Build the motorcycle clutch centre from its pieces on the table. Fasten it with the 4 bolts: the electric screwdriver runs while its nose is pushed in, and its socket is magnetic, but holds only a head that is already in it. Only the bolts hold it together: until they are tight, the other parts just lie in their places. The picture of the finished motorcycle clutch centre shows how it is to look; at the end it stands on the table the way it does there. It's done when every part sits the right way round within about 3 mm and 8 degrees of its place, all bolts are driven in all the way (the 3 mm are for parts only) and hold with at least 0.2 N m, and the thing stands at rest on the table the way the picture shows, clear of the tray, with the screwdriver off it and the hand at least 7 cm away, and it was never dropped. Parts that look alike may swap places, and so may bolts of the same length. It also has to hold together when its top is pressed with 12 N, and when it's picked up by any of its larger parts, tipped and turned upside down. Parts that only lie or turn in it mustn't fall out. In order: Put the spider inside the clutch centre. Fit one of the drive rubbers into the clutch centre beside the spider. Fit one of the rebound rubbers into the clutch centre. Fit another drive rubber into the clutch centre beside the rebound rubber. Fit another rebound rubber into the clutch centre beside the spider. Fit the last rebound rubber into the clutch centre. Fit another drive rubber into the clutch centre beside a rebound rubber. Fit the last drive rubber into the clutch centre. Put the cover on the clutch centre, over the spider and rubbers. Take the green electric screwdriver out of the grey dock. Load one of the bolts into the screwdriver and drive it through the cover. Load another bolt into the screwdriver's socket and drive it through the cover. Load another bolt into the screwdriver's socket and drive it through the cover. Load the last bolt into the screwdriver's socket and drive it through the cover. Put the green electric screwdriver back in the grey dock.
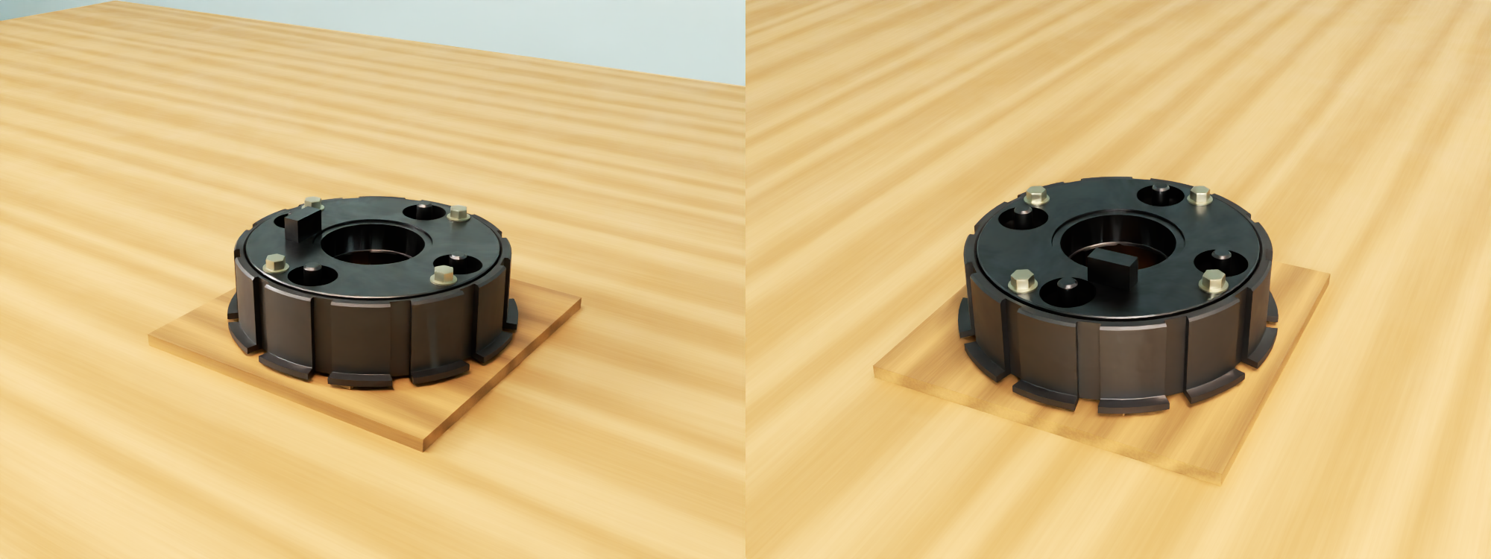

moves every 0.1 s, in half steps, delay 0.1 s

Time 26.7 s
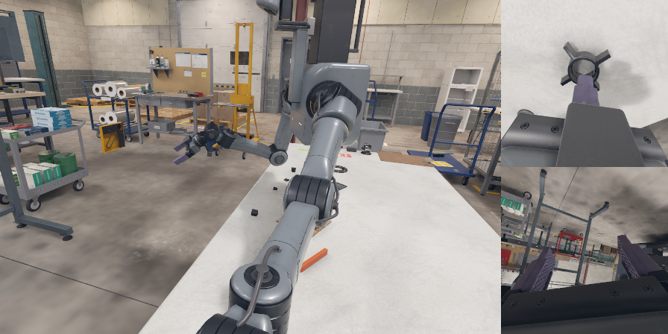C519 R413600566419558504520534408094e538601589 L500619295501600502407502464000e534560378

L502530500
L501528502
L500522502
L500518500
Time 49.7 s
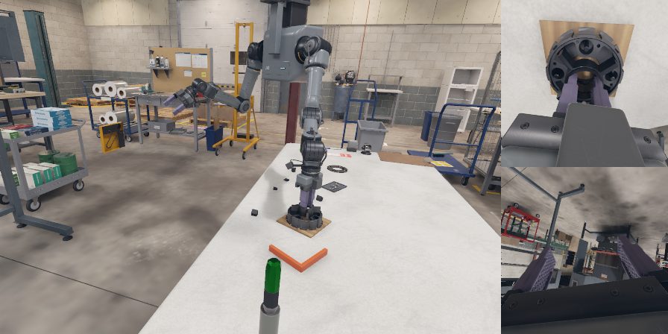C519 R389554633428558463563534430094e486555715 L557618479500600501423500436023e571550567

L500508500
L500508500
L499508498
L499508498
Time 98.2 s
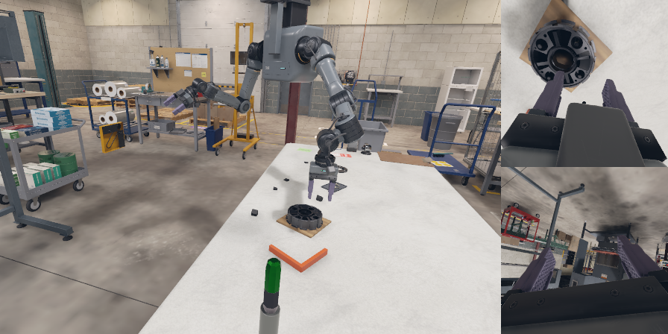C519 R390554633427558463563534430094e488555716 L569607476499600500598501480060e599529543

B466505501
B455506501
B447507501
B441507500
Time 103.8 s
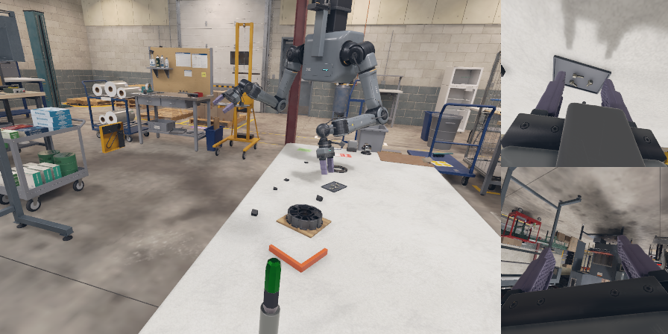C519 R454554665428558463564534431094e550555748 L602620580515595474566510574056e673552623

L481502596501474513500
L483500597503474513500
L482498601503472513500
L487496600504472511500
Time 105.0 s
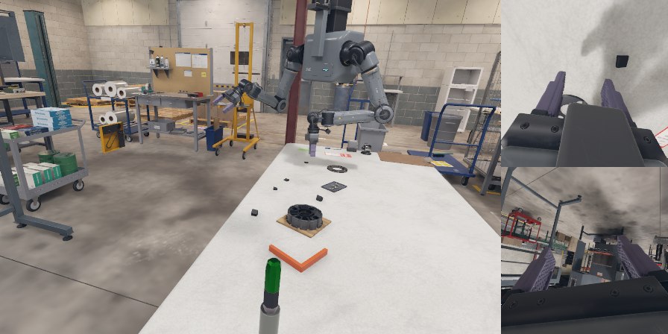C519 R454554665428558463564534431094e550555748 L596615645502600492502507600056e681549625

L503494566509476504500
L501504549510482502500
L500514533506488501500
L501520521504492501500
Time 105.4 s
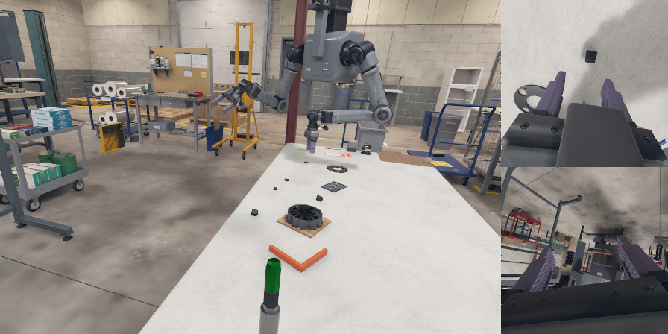C519 R454554665428558463564534431094e550555748 L597615656501600498488502599056e680549625

L501522506
L502520500
L500514498
L500506498
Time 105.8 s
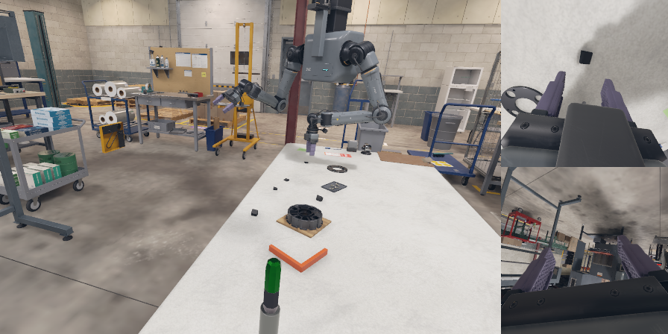C519 R454554665428558463564534431094e550555748 L597620657501600499486501599056e679549624

L500502500
hold
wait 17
L500504500
L499510498500500500474
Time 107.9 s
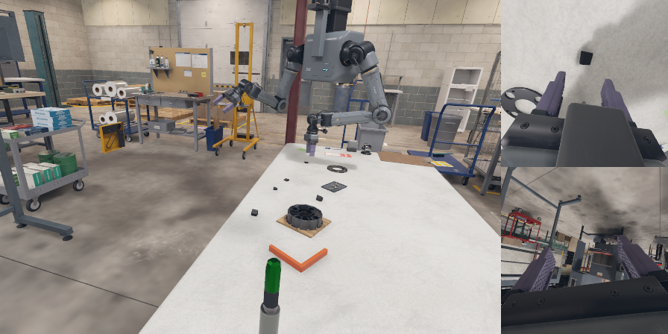C519 R454554665428558463564534431094e550555748 L597620657501600499486501599056e679550623

L499516498
L499520498
L499522498
L499524498
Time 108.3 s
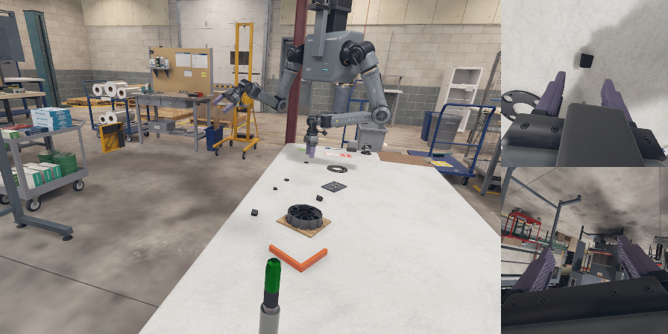C519 R454554665428558463564534431094e550555748 L597623657501600499486501599056e678550623

L498522501
L498520501
L498518500
L500516498
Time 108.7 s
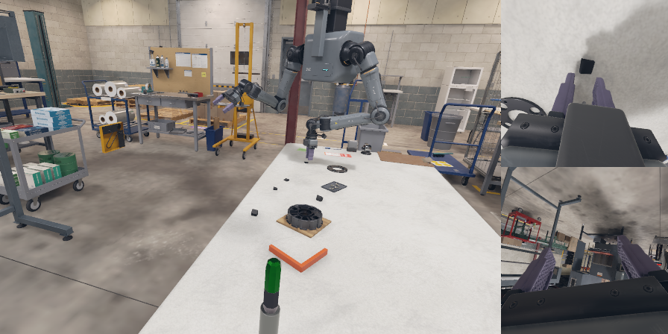C519 R454554665428558463564534431094e550555748 L596629657501600499486501599030e676551622

L500514500
L500514500
L500514502
L500512502
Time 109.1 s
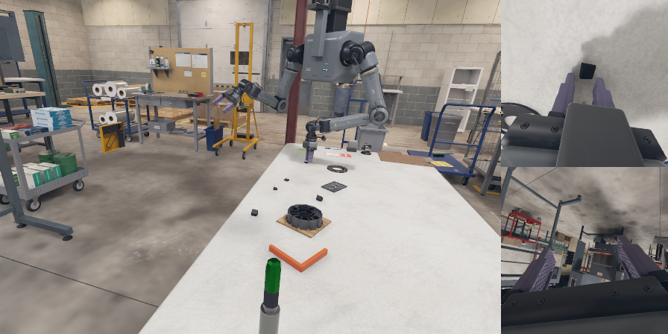C519 R454554665428558463564534431094e550555748 L596632656501600499486501599030e675551621

L500508500
L500506500
L500504500
L500502500
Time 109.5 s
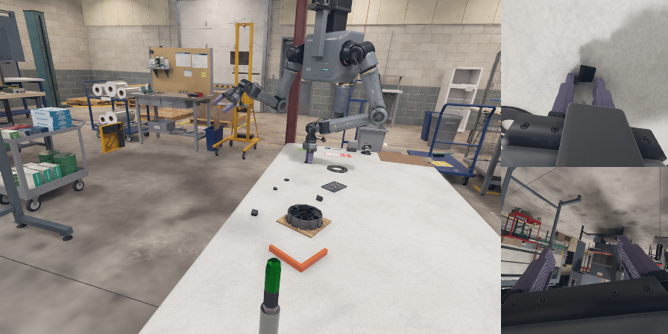C519 R454554665428558463564534431094e550555748 L596634657501600499486501599030e674551621

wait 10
L500500500
L500498500500500500482
hold
hold
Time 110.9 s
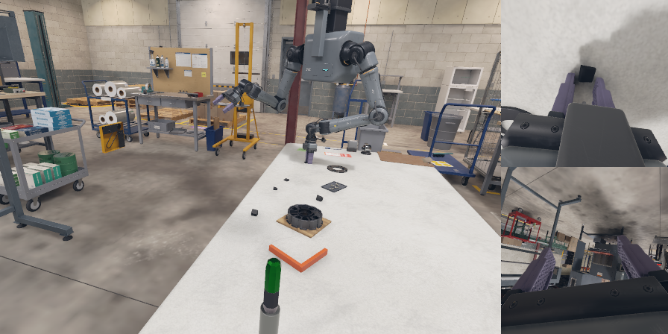C519 R454554665428558463564534431094e550555748 L596634657501600499486501599030e674551621

hold
hold
hold
hold
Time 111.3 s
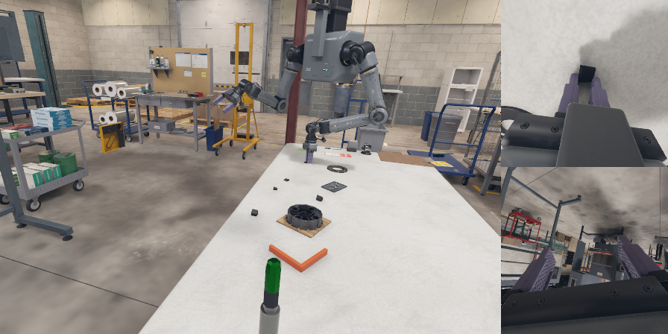C519 R454554665428558463564534431094e550555748 L596634657501600499486501599020e674551621

hold
L498498500500500500492
L498492500
L500482500
L500470500
L500458500
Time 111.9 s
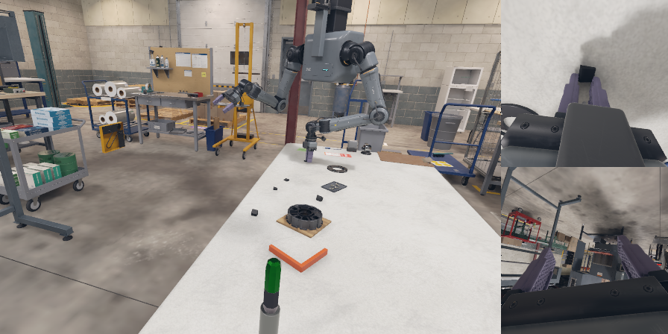C519 R454554665428558463564534431094e550555748 L596630657500600499486501599020e676551622

L500448502
L500446502
L500454500
L498464500
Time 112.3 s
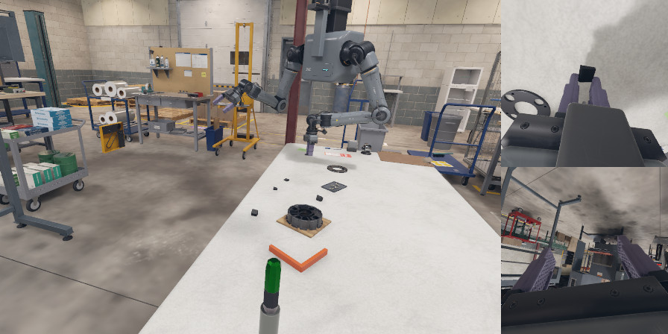C519 R454554665428558462564534431094e550555748 L596620657500600500486501599020e678550624

L500476500
L500486500
hold
hold
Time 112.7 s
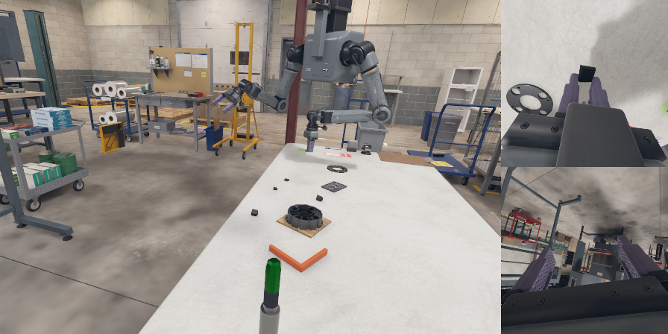C519 R454554665428558463564534431094e550555748 L596615657501600499486501599020e679550626

hold
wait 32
B503502504
B509507513
B516513524
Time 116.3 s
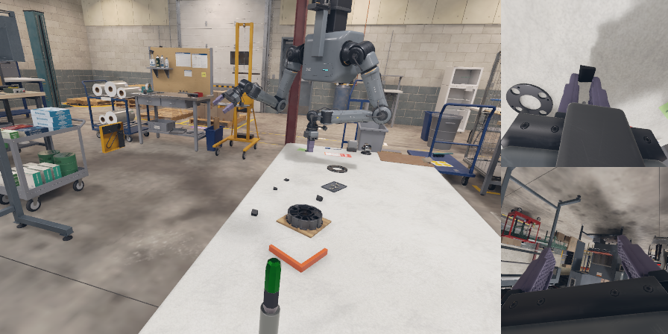C519 R454555661428558461565535432094e549555745 L596615656501600500484501599020e680550625

B523519535
B530525545
B536530554
B541534562
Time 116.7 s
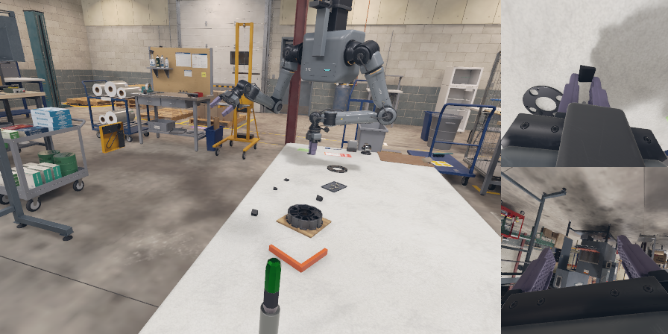C519 R455555631433558454572534439094e542555729 L597615640501600500473501596020e683550620

B544538569
B547541574
B549543576
B549544577
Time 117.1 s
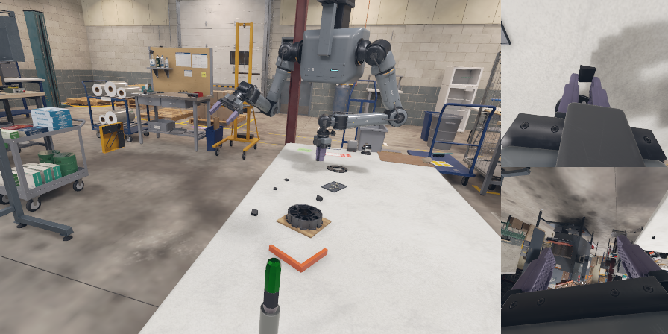C519 R466554572444558441583534456094e531555688 L603615611501600500453501588020e691550611

B549544577
B548542575
B545540571
B541536565
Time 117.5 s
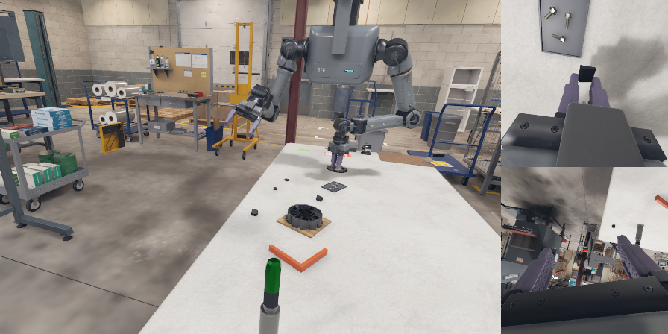C519 R497554505461558428591534479094e530555629 L619615579501600500432501574020e706550601

B537532558
B533527550
B527521540
B519515529
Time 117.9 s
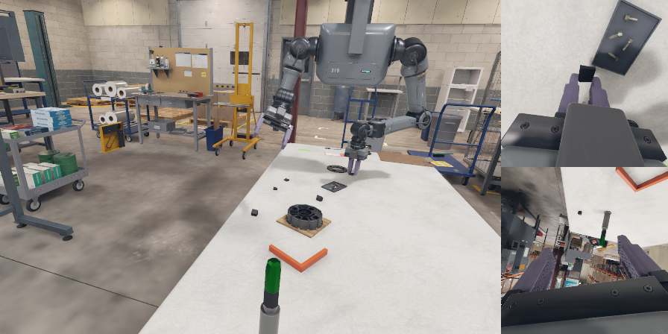C519 R524554470473558423594534493094e537555597 L633615562501600500422501562020e715550597

B512510518
hold
hold
hold
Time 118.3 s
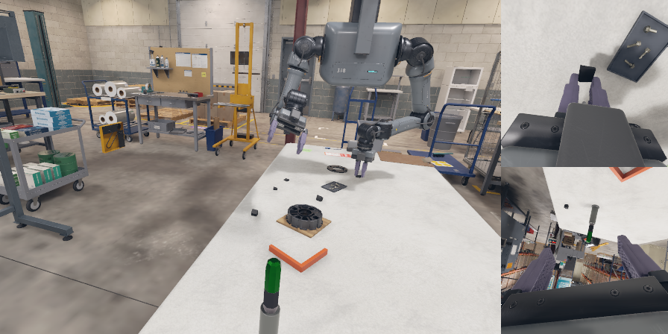C519 R530554464476558422594534496094e539555591 L636615559501600500420501560020e717550597

hold
hold
hold
hold
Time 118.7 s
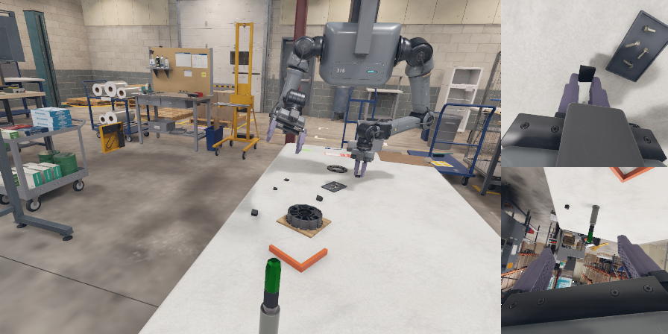C519 R530554464476558422594534496094e539555591 L636615559501600500420501560020e717550597

hold
hold
hold
hold
hold
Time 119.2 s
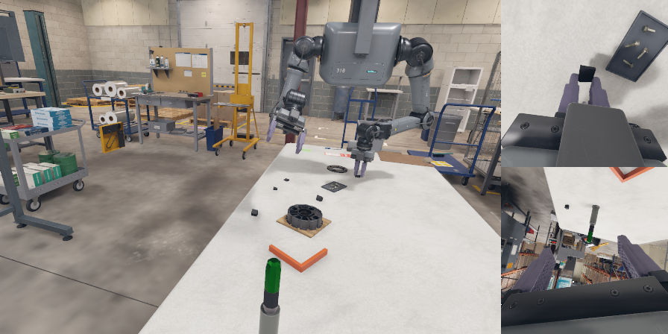C519 R530554464476558422594534496094e539555591 L636615559501600500420501560020e717550597

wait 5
R502502500501498502500 L497500493500502502500
R506504501505496505460 L493500486499502506500
R510508500508494508460 L486500474495504511500
R516512500512490511460 L479502460494508515500
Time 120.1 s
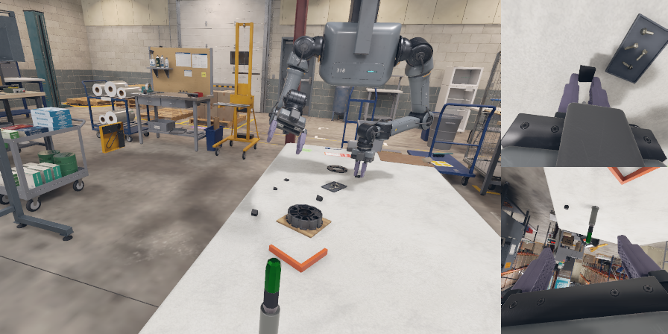C519 R531555465476559423593537499094e537554591 L635615557498600499420499561020e716550598

R525516500515484514460 L470500444493512521500
R529518501519482517470 L463498432490514526500
R533520502520480519500 L461500423487514528500
R533520498520478519500 L460502418485514527500
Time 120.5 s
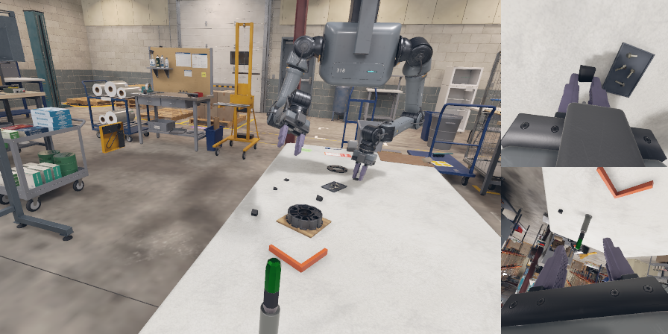C519 R535558465477565427588545513054e535553589 L629615546483598495426491567020e708551604

R532522497522478520500 L460498418485514529500
R533522500523478518500 L462494417485516529500
R533520502521476517500 L462496419485514529500e451516464
R533520502521476517500 L461496421483514529500
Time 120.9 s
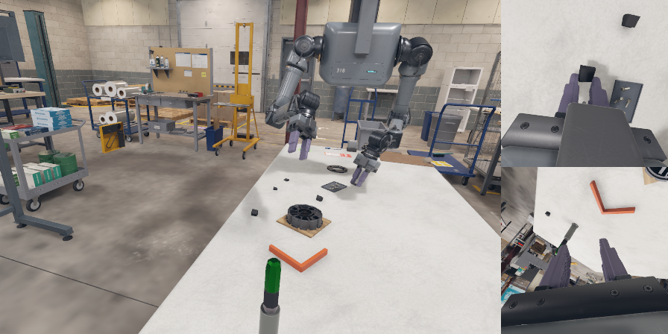C519 R542563464478573435577554535044e534552583 L620615528461591488437484576020e691554605

R535520500521474515500 L463496421481514526500
R535520500521474515500 L461494421481512526500
R533520502519474515500 L459494420481512528500
R532522504520474513500 L459496420481510528500e482508436
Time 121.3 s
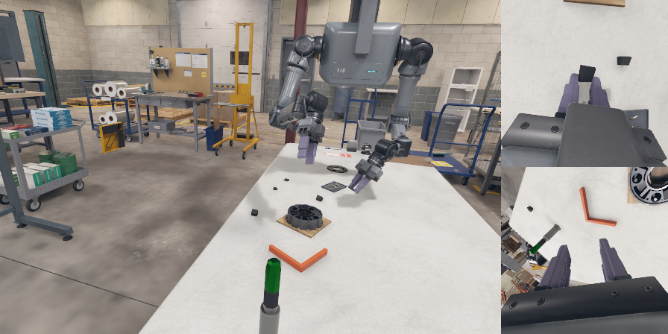C519 R551568465481581444559555559044e539552577 L610614508440577481451483585020e687558589

R533522502520474511500 L461496421481510526500
R533520502520472513500 L464498419479510526500
R533520500520472513500 L466496420477510525500
R535520500520472511500 L465496422477508525500
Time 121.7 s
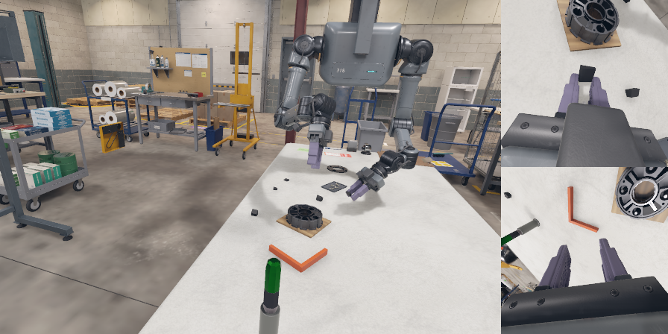C519 R558572465483586453539550577044e546552572 L601614491423560476461487591020e683558573

R534522502520472509500 L467498424477506525500
R533522502519470509500 L468498429480506524500
R531520501519470509500 L474496438483506521500
R532520504519470509500 L477496449484504517500
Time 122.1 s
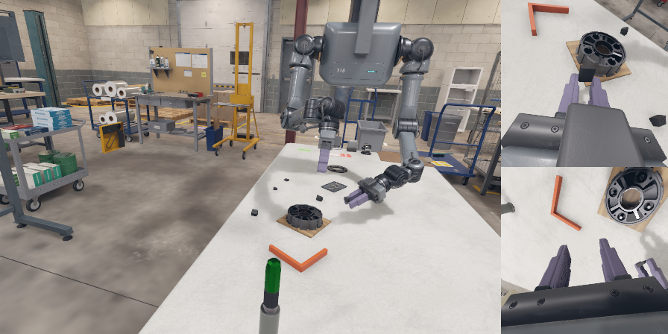C519 R565577465486592462517540590044e553551567 L593613475412540473468495595020e679555555

R534518504517470506500 L485498468489502510500
R532518504518470504500 L490500481494500507500
R533518502518470504500 L496500491497500503500
R533518500518468504500 L499500496
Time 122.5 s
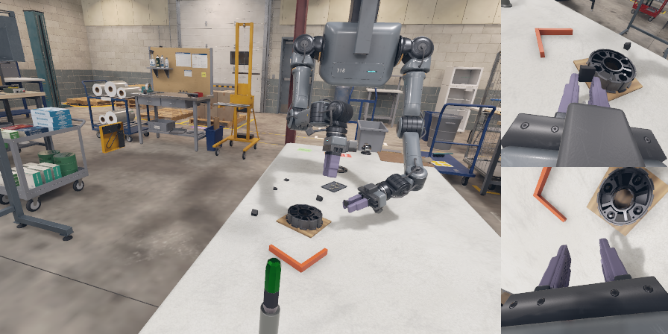C519 R572581466490596472494527596044e560549563 L590612468409530472470499595019e677551546

R533518502518468504500
R532520504518470504500
R530520503516472502500
R528522503514474501500
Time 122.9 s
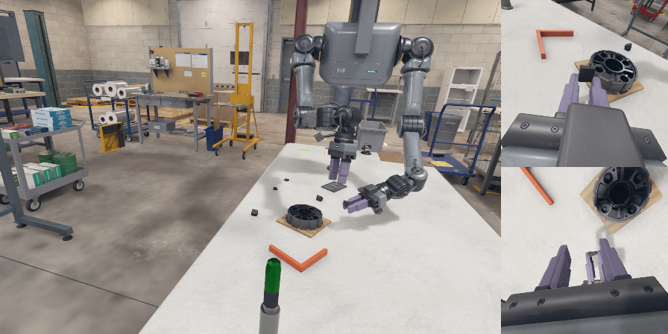C519 R579585466492598483470514594044e566546557 L590612468409530472470499595019e677551546

R524524502510478500500
R522524503508484500500
R516528504504490499500
R512528503
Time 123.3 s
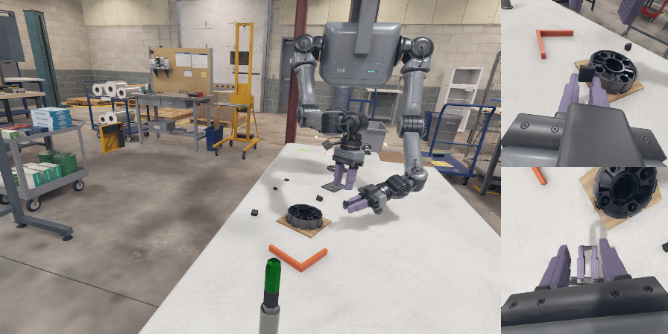C519 R584591466494599490456507590044e567545555 L590612468409531472470499595019e677551546

R506528501502500500500
R506524501
R504516501
R501510502
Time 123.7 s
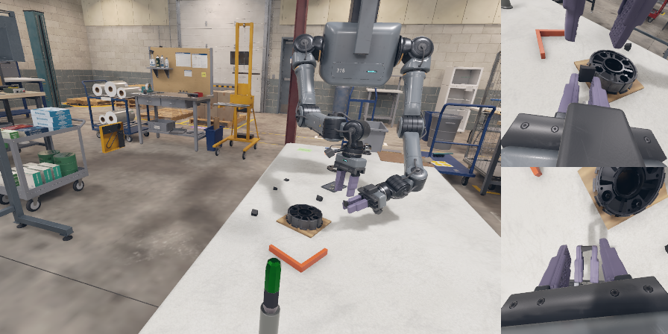C519 R586596466494599490456506589044e566545554 L590612468409531472470499595019e677551546

hold
R500502500
hold
hold
